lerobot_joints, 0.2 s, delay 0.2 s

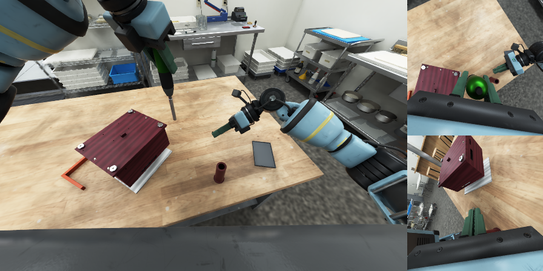R joints 83 36 -60 94 -71 67 -11, 499 -51 969, -13 80 -59, 77 -29 -56, 2. L joints 119 27 -60 99 84 -102 40, 521 88 1202, 38 -22 -90, -50 -86 0, 32. Torso joints 439. Base. Camera 173 -1 1347, 64 -1 -77, -1 -100 0
{"right_j1.pos": 82.5, "right_j2.pos": 36.3, "right_j3.pos": -60.4, "right_j4.pos": 94.0, "right_j5.pos": -71.4, "right_j6.pos": 66.9, "right_j7.pos": -10.9, "right_grip.pos": 2, "left_j1.pos": 119.3, "left_j2.pos": 27.0, "left_j3.pos": -59.8, "left_j4.pos": 99.4, "left_j5.pos": 83.6, "left_j6.pos": -102.5, "left_j7.pos": 40.0, "left_grip.pos": 29, "t1.pos": 439.2, "forward.pos": 0.0, "left.pos": 0.0, "turn_left.pos": 0.0}

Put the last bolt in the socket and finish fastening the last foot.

{"right_j1.pos": 75.5, "right_j2.pos": 31.3, "right_j3.pos": -54.0, "right_j4.pos": 93.5, "right_j5.pos": -68.6, "right_j6.pos": 62.9, "right_j7.pos": -40.4, "right_grip.pos": 0, "left_j1.pos": 120.6, "left_j2.pos": 26.9, "left_j3.pos": -61.2, "left_j4.pos": 99.7, "left_j5.pos": 84.6, "left_j6.pos": -101.6, "left_j7.pos": 41.1, "left_grip.pos": 0, "t1.pos": 439.0, "forward.pos": 0.0, "left.pos": 0.1, "turn_left.pos": 0.0}
